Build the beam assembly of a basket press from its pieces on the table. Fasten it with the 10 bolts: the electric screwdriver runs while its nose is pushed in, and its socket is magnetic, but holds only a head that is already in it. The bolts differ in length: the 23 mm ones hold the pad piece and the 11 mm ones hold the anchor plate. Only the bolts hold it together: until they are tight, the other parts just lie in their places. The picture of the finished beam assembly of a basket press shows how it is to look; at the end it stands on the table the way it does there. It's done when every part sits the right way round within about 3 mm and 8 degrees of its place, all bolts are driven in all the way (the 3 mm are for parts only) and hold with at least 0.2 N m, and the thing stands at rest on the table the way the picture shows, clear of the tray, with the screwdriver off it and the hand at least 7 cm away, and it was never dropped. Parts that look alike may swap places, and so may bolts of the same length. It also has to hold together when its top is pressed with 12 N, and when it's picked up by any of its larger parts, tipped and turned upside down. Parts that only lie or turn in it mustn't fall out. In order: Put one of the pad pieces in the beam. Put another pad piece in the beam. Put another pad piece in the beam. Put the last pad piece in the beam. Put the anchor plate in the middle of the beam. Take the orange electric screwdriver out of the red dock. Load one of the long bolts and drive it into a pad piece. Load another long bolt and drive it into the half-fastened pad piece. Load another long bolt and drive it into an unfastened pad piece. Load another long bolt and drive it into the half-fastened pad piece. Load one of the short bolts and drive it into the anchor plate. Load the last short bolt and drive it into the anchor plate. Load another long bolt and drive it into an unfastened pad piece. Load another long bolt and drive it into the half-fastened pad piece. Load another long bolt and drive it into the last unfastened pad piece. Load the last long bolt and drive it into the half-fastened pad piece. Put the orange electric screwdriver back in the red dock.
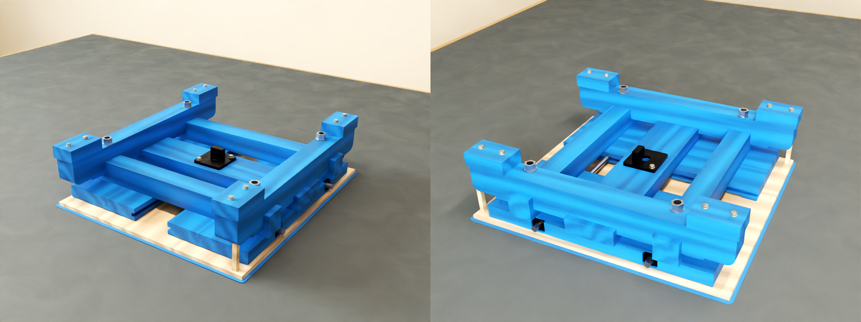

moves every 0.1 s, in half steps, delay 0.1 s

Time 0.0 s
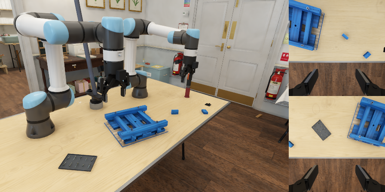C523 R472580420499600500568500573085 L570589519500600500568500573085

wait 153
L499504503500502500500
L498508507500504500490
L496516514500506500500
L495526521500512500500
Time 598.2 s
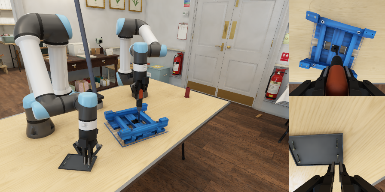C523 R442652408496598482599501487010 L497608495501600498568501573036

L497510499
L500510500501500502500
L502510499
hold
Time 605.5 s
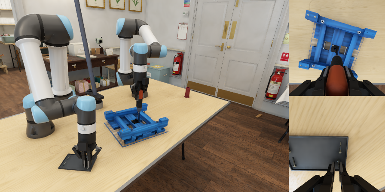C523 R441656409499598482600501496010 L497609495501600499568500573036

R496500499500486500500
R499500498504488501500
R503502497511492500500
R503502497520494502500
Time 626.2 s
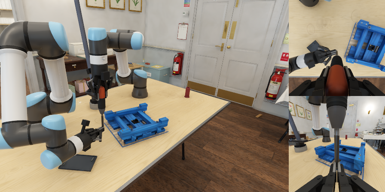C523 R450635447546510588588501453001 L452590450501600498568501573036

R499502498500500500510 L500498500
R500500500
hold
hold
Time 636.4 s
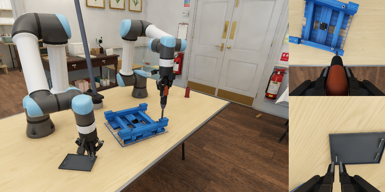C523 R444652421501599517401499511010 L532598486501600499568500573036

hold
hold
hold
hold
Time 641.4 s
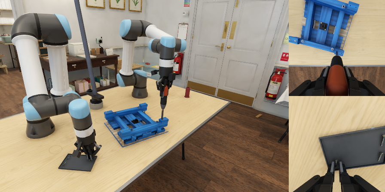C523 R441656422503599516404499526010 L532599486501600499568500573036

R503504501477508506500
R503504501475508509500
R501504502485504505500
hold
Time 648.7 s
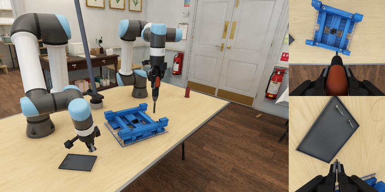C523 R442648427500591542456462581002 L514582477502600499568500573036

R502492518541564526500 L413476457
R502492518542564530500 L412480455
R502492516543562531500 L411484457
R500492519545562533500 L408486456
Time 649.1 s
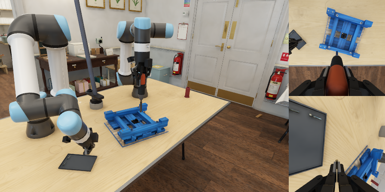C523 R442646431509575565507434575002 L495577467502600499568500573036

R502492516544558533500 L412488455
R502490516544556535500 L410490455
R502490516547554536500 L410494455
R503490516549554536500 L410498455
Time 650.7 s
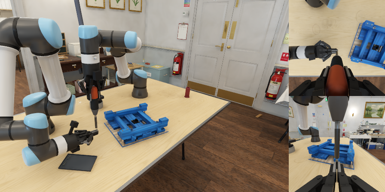C523 R444635441567510573574500432002 L445588442501600499568500573036

hold
hold
hold
hold
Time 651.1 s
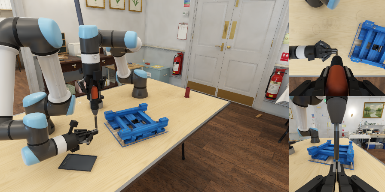C523 R444635441567509573574500432002 L445588442501600499568500573036

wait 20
L503498501
L503500503
L501502502
L500506500
L500508500
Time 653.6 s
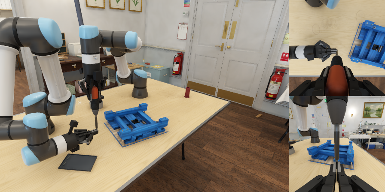C523 R444635441567509573574500432002 L445589443501600499568500573036

L500508500
L498510501
L500512500
R501498502 L500512500
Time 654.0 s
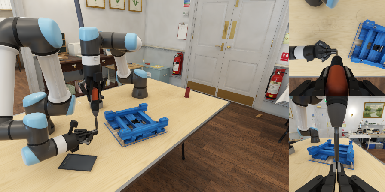C523 R444635441567510573574500432001 L445590443502600499568500573036

hold
hold
L500502500
L498498501
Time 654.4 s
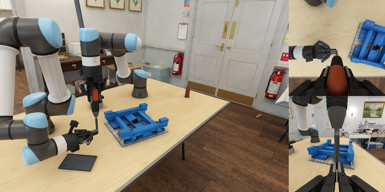C523 R444635441567510573574500432002 L445590443502600499568499573036

R500498500 L499498498
L499500498
hold
hold
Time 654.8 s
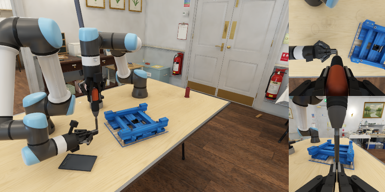C523 R444635441567509573574500432002 L445590443502600499568499573036

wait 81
L500498500
L500496500
hold
R500500500500500500514
R500500500500500500510
hold
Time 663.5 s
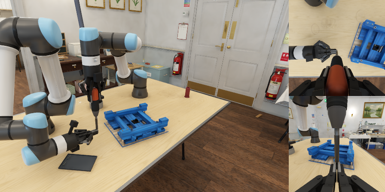C523 R444635441567509573574500432022 L445590443502600499568500573036

hold
hold
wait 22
R497500497 L500494500
R493500492497498499500 L500490500
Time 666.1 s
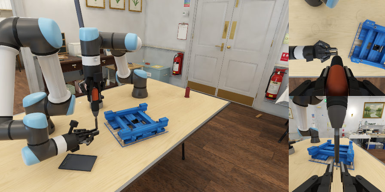C523 R444635441567509573574500432016 L445590443501600499568500573036

R486498484489494493500 L501480502
R480498479478490485500 L503468503
R477498478461482473500 L513456508
R477500478449476463500 L526450512
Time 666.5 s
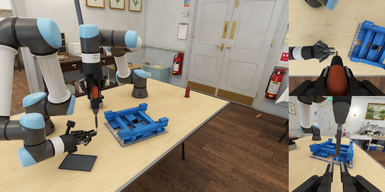C523 R440634437564513576577486437016 L446585443501600499568500573036

R477502478440470457500 L546450522
R476504481438466456494 L564456532
R478502480439462454500 L577464538
R478504480441458453500 L586472544
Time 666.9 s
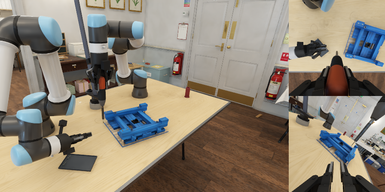C523 R435635433553528580574439472009 L457575449501600499568500573036

R479506482442456455500 L588480545
R479506482444456456500 L590484545
R478506480444452456500 L593490546
R479506478447450457500 L587494543
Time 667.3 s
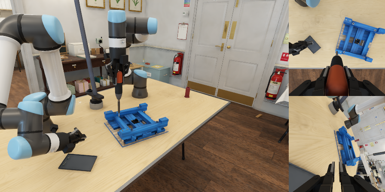C523 R430636428540546579547416525010 L477572459501600499568500573036

R479506478447446457500 L590496545
R478508480449444459500 L590498545
R478510480451442462500 L590500545
R478512480452442466500 L590504545
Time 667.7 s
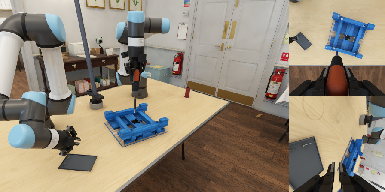C523 R425638424527564572500426567010 L497572469501600499568501573036

R478512480454436465500 L593506546
R478512480455434467500 L590510545
R480514479456434471500 L587514543
R480514479457432475500 L587520543
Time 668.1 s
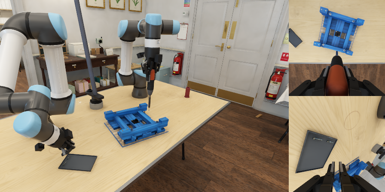C523 R421641419516581557449457575010 L516574479501600499568500573036

R481518481459430479500 L580526542
R482520485459428480500 L570532537
R485524486462428484500 L557536529
R487528488464432487500 L541540521
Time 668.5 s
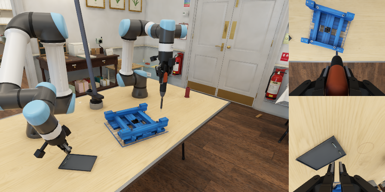C523 R417645415506593536411488544010 L533581487501600499568501573036

R493528492469444492500 L524534513
R497526497477458495500 L512526504
R497520499487476498500 L504516499
R498514501494490500500 L500510500
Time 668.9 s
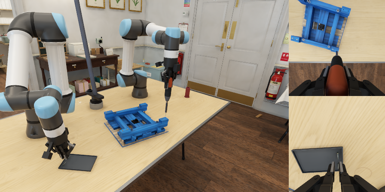C523 R415651413501598519400499508010 L538589490501600499568500573036

R500508500
hold
hold
hold
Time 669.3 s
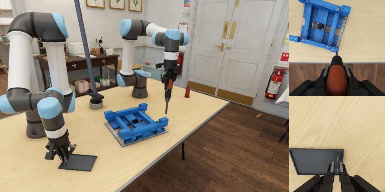C523 R415652413500599517400499506010 L538590490501600499568500573036

hold
hold
hold
hold
hold
L500498500
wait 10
L500500500
L500502500
L500506500
L500506500
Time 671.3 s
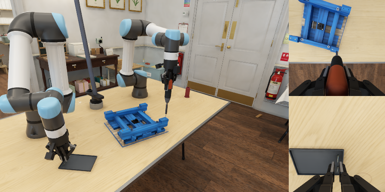C523 R415652413500599517400499506010 L538590490501600499568500573036

L500508500
L500512500
L500516500
L500520500
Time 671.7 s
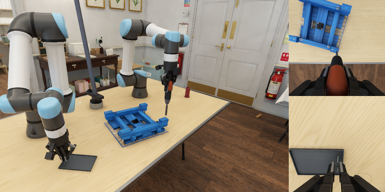C523 R415652413500599517400499506010 L538593490501600499568500573036

L500518500
L500516500
L500514500
L500516500
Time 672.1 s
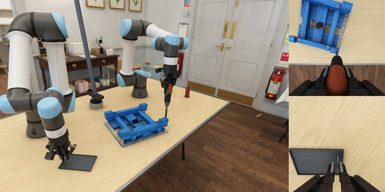C523 R415652413500599517400499506010 L538597490501600499568500573036

hold
L501508502
hold
L501510504
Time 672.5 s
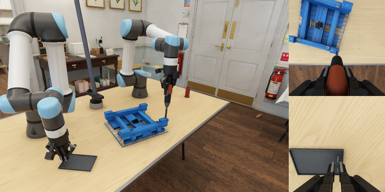C523 R415652413500599517400499506010 L538597490501600499568500573036

L499512504
L497510503
L496510501
L497510499
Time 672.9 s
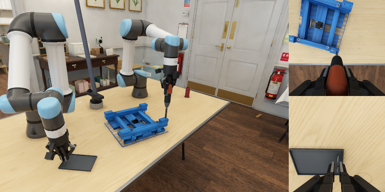C523 R415652413500599517400499506010 L538597490501600498568501573036

hold
L499510498
L501510497
L502510499
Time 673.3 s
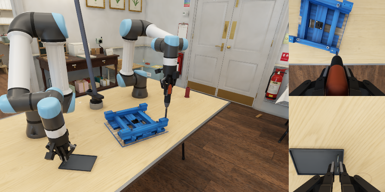C523 R415652413500599517400499506010 L538597490502600499568500573036

L501510502
hold
hold
hold
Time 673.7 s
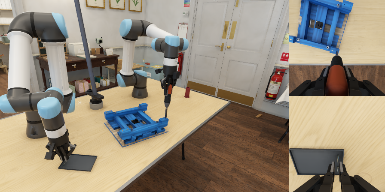C523 R415652413500599517400499506010 L538597490501600499568500573036

hold
hold
L500510500
hold
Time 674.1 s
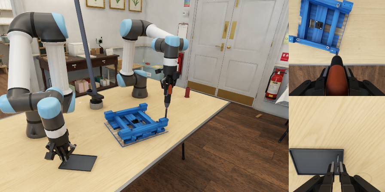C523 R415652413500599517400499506010 L538598490501600499568500573036

hold
L499510503
hold
hold
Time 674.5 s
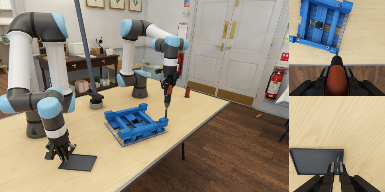C523 R415652413500599517400499506010 L538598490501600498568500573036

L500510500500500500500
hold
hold
hold
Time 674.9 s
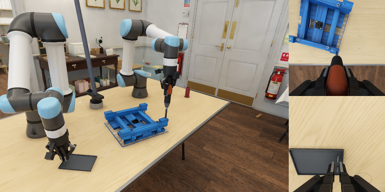C523 R415652413500599517400499506010 L538598490501600498568500573036

hold
L500510500
hold
hold
